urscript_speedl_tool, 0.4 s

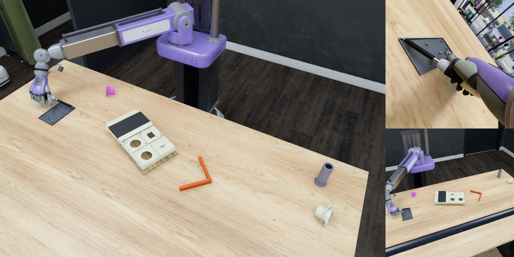R -728 1015 1189, -4 100 1, -13 1 -99, 0, tips 66 96 79, 22 46 86, 5 36 81, -11 34 78, -28 41 74. Base. Camera 1021, 1 71 71, 100 -1 0

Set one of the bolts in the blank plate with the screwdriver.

speedl(in_tool([-0.031, 0.019, -0.066, 0.03, -0.29, -0.16]), a=5)
rq_move(255)
set_thumb([0.000, 0.000, 0.000])
set_index([0.000, 0.000, 0.000])
set_middle([0.000, 0.000, 0.000])
set_ring([0.000, 0.000, 0.000])
set_little([0.000, 0.000, 0.000])
set_base([0.000, 0.000, 0.000])
